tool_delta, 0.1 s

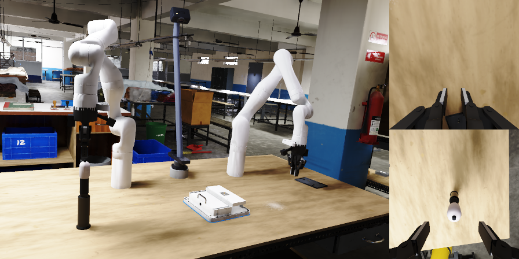R -342 280 1010, 0 100 0, 31 0 -95, 84. L 560 457 1574, -1 100 -1, -30 1 95, 25. Camera 551, 1 18 98, 100 -8 0

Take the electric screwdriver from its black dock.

R500500500 L467513501500499514497
